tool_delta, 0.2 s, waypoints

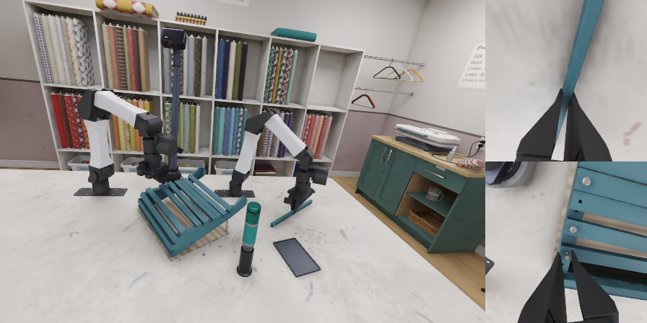R -286 445 804, 1 100 1, 90 0 -43, 14. L 285 537 815, 13 98 12, -69 0 73, 10. Camera 556, 4 37 93, 99 -11 0

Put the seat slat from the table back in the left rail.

R500500501500500500486 L500500500500500500490
